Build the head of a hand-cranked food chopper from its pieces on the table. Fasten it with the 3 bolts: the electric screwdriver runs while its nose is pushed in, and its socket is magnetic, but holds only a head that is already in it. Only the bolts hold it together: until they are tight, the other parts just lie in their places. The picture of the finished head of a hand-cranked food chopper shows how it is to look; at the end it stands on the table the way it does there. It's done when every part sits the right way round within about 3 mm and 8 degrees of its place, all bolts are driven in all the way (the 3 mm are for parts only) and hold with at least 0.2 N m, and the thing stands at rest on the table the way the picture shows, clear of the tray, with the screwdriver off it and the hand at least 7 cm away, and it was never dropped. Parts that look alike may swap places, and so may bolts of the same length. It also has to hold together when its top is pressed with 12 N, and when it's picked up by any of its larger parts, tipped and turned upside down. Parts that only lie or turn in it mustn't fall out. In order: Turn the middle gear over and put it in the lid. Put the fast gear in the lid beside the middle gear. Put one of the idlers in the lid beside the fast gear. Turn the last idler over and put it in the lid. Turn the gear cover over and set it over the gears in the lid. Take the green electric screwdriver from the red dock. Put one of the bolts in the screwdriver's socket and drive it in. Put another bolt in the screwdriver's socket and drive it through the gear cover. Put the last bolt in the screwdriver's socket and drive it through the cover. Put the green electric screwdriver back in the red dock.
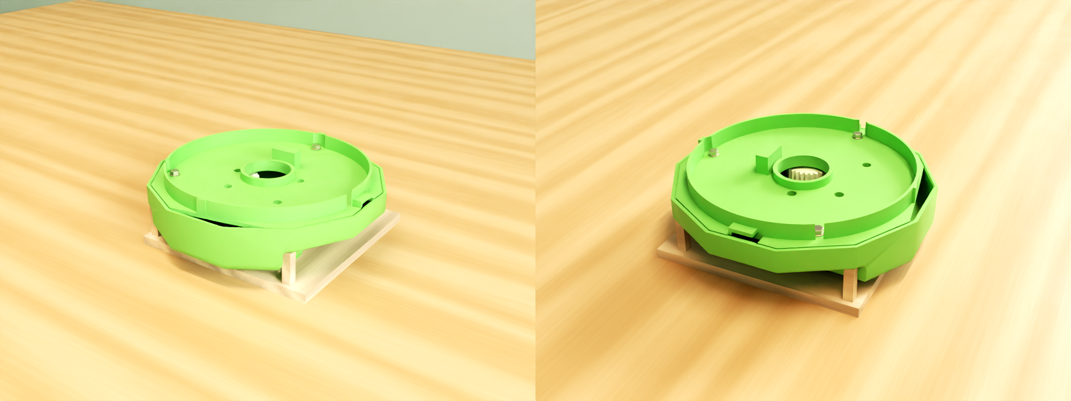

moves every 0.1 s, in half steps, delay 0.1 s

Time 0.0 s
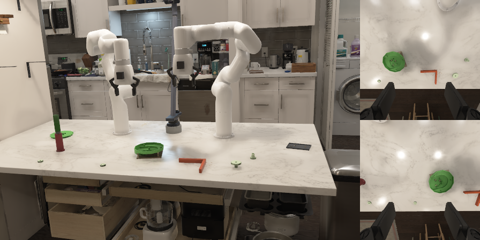C514 R424572710501600500596499473089e382509808 L502562692500600500596500473089e589513750

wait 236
L503504495500496500500
L507510490500490500494
L517524479500478500500
L524534468500468500488
L537544456500454500500
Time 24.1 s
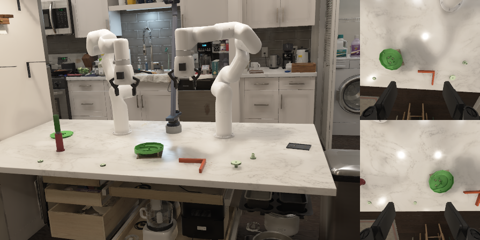C514 R424572710501600500596499473089e382509808 L505566688500600500599500487076e589513752

L548552449500446500494
L557560444500440500500
L561564445500438500492
L564562446498436501500
L566562448498436501493
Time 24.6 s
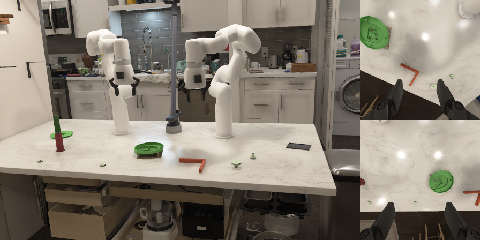C514 R424572710501600500596499473089e382509808 L519581674500600501592499538064e587512756

L567560451498438501500
L569558457498440501493
L572558460498440501500
L570558463498442501494
L573560466500442500500
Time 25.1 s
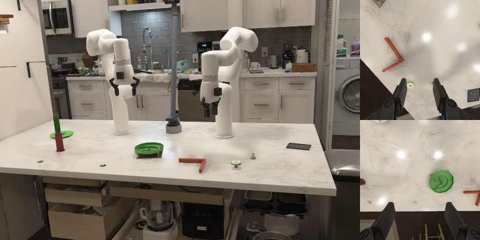C514 R424572710501600500596499473089e382509808 L536596663500600500559500581045e582510757

L575560472500444500497
L578554473498444501500
L576554476498444499500
L577550478498444499500
L580552483500442500500
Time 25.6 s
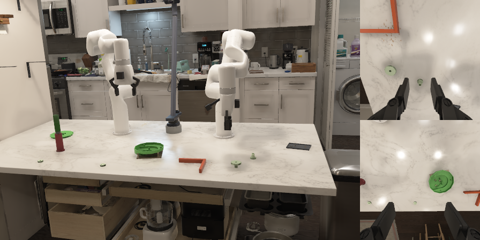C514 R424572710501600500596499473089e382509808 L556610657500600501512499599042e574508753

L582552487498444501500
L581556491498444501503
L582556495499446498500
L582554497499446498500
L568544499498454499497
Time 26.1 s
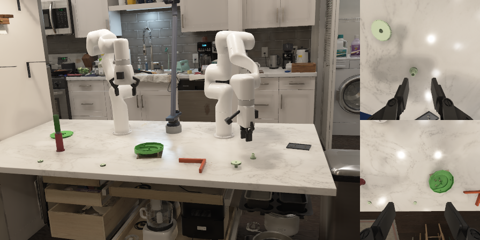C514 R424572710501600500596499473089e382509808 L577624654500600501463499593045e564507742

L559534502498462501500
L538524502498476501500
L527518500500484500500
L513510500499492498500
hold
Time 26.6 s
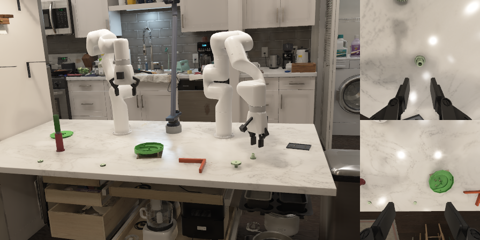C514 R424572710501600500596499473089e382509808 L587630655500600500443500582041e559508735

hold
hold
L500500500
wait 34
L499500498500500500503
L497504497500500500503
L494508495500500500493
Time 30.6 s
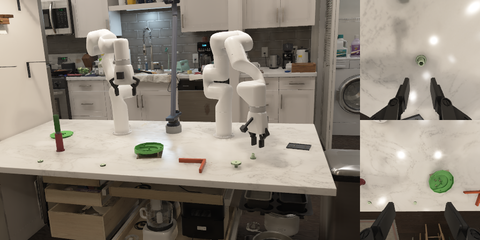C514 R424572710501600500596499473089e382509808 L587630655500600500443500582043e558508735

L490514493
L485518490500500500491e470508475
L478524490
L479528492500500500496
L483528492
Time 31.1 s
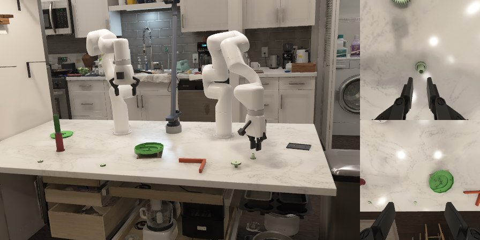C514 R424572710501600500596499473089e382509808 L583635653500600500443500582025e552510728

L486526494
L494520495
L496518499
L498510499
L499506498500500500503
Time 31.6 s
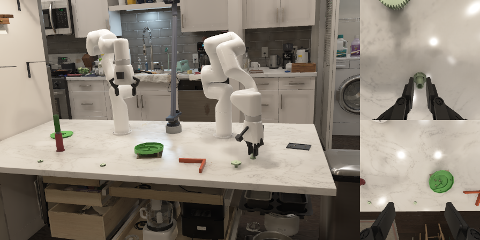C514 R424572710501600500596499473089e382509808 L581641651500600500443500582024e548512723

L499502498500500500503
L500500500500500500503
L500500500498500501481
hold
hold
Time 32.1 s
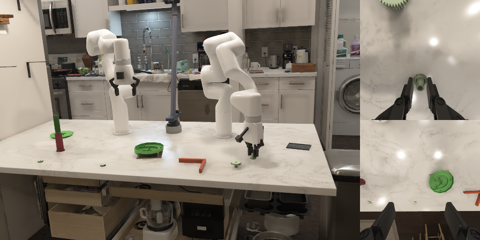C514 R424572710501600500596499473089e382509808 L581641651500600500443500582024e548512723

hold
hold
hold
hold
hold
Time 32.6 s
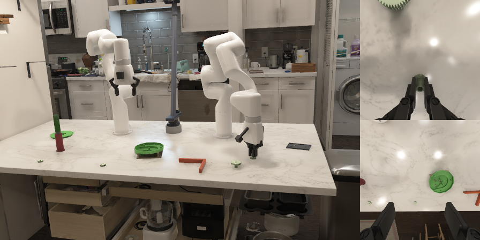C514 R424572710501600500596499473089e382509808 L581641651500600500443500582014e548512723

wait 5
R499500498499502498500 L500498500
R500502494498506494500 L500494500
R499504488499512490494 L500486500
R499506484497518484500 L500478500
R500508477497526476488 L496468499501500502500
R501510468497534468500 L489462499503500503500
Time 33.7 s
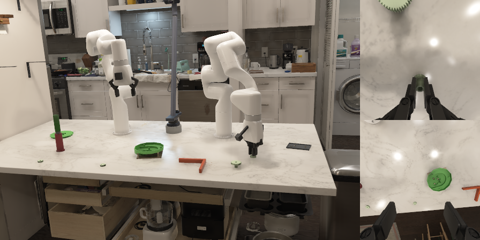C514 R424574706512599497591488461077e381510808 L580637651499600500443500582014e551511727

R503512462499540461493 L475460501504502507500
R504514457500544456500 L459458502504502515500
R503514453503546453490 L442460500507502523500
R503514451506548450500 L421460500508504529500
R503514453510544449491 L407464504509504533500
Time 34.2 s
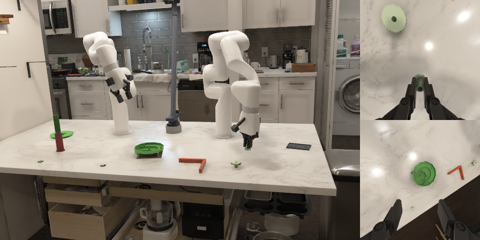C514 R425576696542590489564463433061e380509807 L570628651488599503445490583014e557508735

R502512456512540449500 L404464501508504535500
R502514458515538450493 L404468501509504537500
R502512458517536451500 L405468503509504537500
R505514459521532450494 L407468504510504535500
R502512458522530448500 L404466501508504535500
